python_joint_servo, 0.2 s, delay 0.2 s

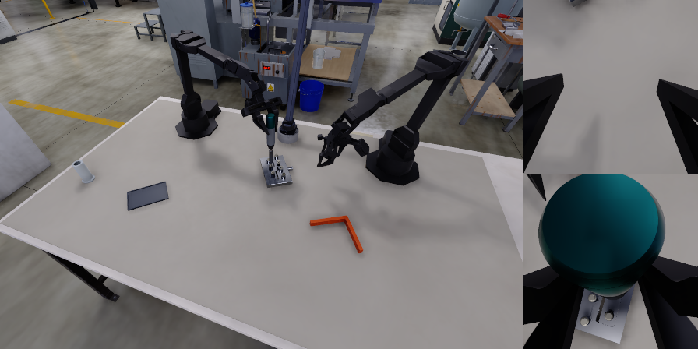R joints 73 5 97 -24 40 37, 257 -2 213, 44 52 -73, 76 -65 -1, 31. L joints 50 -10 125 14 51 -47, 238 192 113, 1 -32 -95, -100 0 -1, 66. Camera 967 231 738, -66 -25 -71, -34 94 -2
right.servo_j([1.280, 0.081, 1.693, -0.423, 0.705, 0.644])
right.gripper.move(0.031)
left.servo_j([0.880, -0.179, 2.187, 0.252, 0.894, -0.824])
left.gripper.move(0.066)

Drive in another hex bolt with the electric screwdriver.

right.servo_j([1.280, 0.091, 1.693, -0.427, 0.705, 0.646])
right.gripper.move(0.026)
